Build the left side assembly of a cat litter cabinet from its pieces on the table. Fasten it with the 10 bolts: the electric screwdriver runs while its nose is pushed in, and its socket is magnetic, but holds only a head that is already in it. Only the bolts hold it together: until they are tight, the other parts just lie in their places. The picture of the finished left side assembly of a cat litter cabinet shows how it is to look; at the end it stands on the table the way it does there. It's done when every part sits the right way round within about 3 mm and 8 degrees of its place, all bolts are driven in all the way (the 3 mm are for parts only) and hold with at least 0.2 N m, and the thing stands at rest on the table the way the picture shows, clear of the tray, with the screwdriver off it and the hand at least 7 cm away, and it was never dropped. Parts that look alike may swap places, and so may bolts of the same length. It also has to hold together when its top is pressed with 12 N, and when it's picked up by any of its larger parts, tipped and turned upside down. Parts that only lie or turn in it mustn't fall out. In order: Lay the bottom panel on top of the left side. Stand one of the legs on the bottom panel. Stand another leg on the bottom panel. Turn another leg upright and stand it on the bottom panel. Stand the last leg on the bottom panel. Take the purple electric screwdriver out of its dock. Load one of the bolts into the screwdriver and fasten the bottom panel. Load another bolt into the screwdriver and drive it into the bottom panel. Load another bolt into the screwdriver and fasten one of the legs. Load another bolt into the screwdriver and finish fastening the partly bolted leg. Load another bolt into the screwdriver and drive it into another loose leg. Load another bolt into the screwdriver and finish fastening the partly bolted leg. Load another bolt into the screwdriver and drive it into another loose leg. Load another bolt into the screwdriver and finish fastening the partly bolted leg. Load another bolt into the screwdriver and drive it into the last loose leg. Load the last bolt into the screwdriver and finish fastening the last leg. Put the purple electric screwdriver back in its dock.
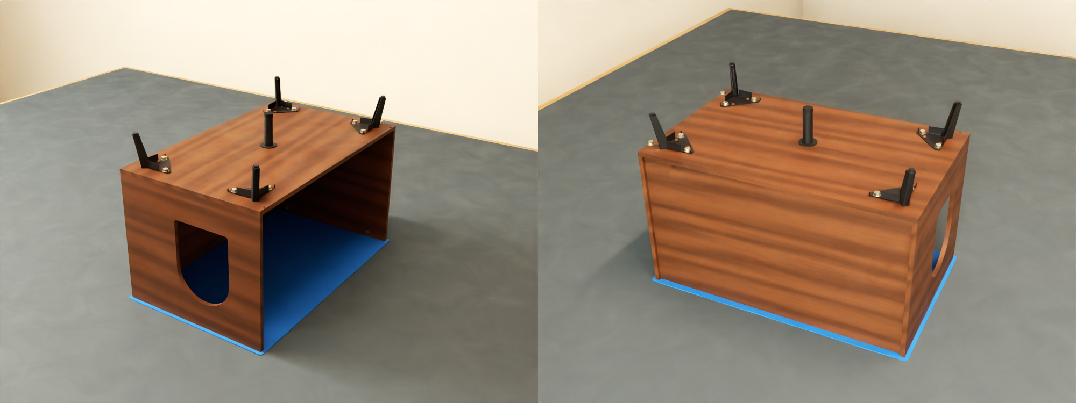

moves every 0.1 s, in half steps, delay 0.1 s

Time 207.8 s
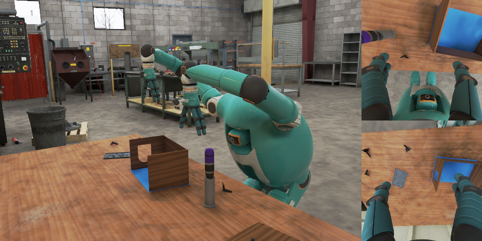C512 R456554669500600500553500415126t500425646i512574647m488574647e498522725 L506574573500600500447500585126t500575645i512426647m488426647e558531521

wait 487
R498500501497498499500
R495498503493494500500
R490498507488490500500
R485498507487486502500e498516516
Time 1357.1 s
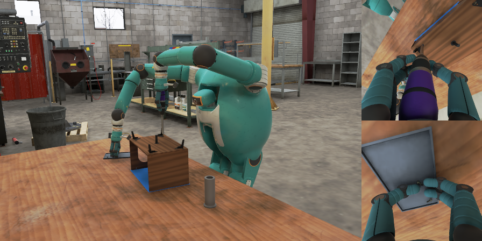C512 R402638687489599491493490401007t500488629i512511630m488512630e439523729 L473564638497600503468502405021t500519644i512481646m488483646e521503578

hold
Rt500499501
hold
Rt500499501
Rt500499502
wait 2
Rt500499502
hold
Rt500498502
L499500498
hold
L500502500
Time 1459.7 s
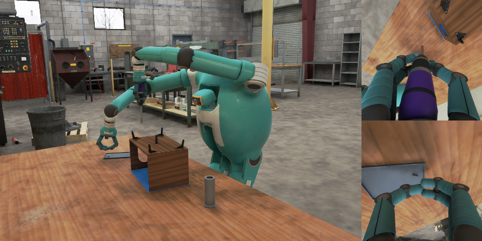C512 R390626686479596517403482483000t500491628i512508630m488507630e441548735 L443556668497600503469502405021t500519644i512480646m488483646e505505622

R504484509487464480500
R503522508489470483500 L500498500
R499550506495484492500m500501500
R498556501498494497500
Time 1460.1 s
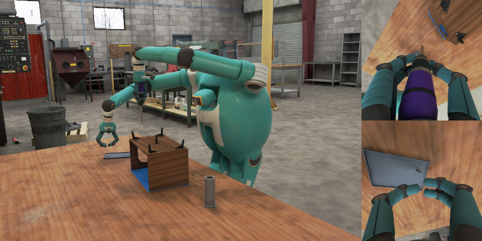C512 R391625687488599505407491464006t500488629i512511631m488511631e442546741 L443556668497600503469502405021t500519644i512480646m488483646e505505622

R499548498
R501530497
hold
hold
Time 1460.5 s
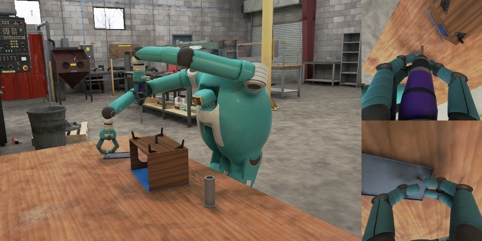C512 R391634687489599505408492463007t500488629i512511631m488511631e443551739 L443556668497600503469502405021t500519644i512480646m488483646e505505622

hold
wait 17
R501502502
R501510502
R501518502502502499500
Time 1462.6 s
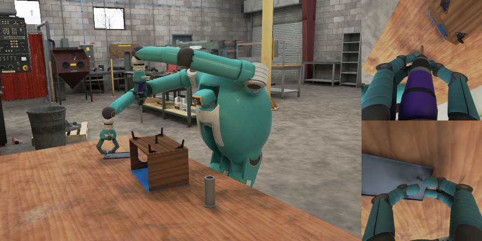C512 R391634687489599505408491463007t500488629i512511631m488512631e443551739 L443556668497600503469502405021t500519644i512480646m488483646e505505622

R500518500
R500514500
R502514499
R500514500
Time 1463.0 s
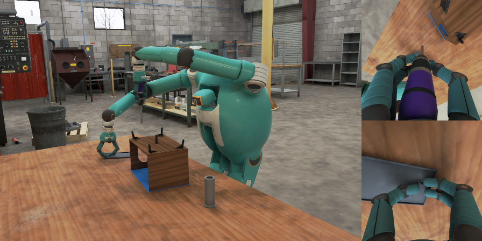C512 R391638687490599506407492464007t500488629i512511631m488512631e443553737 L443556668497600503469502405021t500519644i512480646m488483646e505505622

hold
hold
Rt500499501i500501501
Ri500502501m500501501
